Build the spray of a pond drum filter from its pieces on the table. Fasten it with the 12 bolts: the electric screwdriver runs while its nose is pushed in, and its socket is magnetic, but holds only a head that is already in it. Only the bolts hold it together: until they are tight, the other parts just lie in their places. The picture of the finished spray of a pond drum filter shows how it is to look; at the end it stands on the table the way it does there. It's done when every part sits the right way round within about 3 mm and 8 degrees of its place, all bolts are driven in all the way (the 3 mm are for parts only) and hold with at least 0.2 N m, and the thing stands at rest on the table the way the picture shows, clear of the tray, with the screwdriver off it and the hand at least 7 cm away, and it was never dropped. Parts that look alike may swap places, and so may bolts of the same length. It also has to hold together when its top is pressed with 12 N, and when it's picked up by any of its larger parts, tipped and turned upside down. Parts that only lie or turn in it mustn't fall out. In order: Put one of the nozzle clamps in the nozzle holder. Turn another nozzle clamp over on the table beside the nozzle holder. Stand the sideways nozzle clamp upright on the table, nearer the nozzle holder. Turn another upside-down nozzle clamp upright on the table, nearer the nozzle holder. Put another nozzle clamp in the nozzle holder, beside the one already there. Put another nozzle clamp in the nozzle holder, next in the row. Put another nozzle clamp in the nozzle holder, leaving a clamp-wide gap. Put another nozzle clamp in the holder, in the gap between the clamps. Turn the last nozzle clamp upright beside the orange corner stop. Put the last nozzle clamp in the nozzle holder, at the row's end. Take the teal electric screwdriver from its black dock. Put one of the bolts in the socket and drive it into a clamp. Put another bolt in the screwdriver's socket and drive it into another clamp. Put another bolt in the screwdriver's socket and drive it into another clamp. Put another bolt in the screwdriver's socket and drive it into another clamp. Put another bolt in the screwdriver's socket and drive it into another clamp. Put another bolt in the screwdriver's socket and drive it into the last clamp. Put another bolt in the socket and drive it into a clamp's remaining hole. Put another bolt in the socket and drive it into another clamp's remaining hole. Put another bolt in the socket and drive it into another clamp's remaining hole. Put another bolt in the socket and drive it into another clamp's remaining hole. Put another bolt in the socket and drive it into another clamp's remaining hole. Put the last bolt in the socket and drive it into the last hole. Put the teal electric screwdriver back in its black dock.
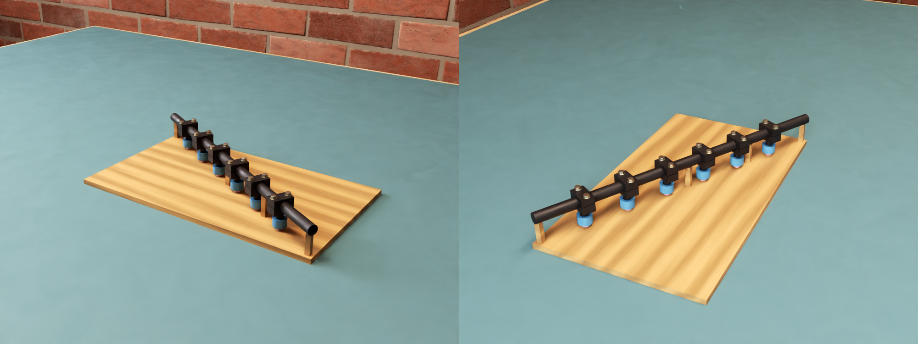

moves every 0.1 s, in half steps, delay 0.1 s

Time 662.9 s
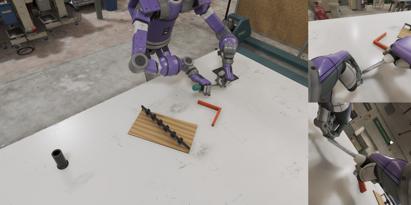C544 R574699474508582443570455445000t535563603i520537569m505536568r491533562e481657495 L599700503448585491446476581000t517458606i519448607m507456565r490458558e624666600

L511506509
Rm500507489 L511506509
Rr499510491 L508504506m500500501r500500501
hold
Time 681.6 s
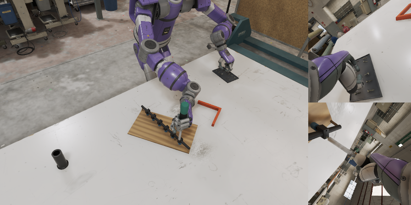C544 R517661388416504447554504416000t535563603i520537569m505536568r491533562e495632484 L617699539502600498431503572004t517467606i518439608m506457574r490460566e632655627

R498508501m500507490
R498510499
R499510498
hold
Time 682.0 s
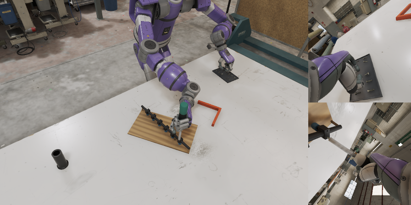C544 R517662388415505447553503416000t535563603i520537569m505536568r491533562e495632484 L617699539502600498431503572004t517467606i518439608m506457574r490460566e632655627

Rm501507490
R500506500
hold
hold
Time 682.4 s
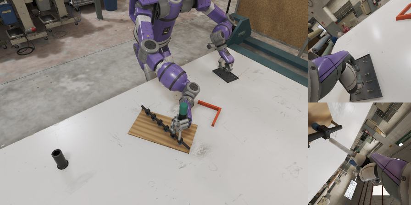C544 R517662388416505447553504416000t535563603i520537569m506536568r491533562e495632484 L617699539502600498431503572004t517467606i518439608m506457574r490460566e632655627

hold
R500506500
hold
hold
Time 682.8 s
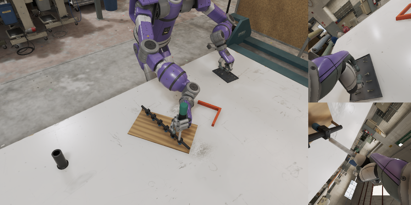C544 R517662388416505447553504416000t535563603i520537569m506536568r491533562e495632484 L617699539502600498431503572004t517467606i518439608m506457574r490460566e632655627

R500506500
hold
hold
hold
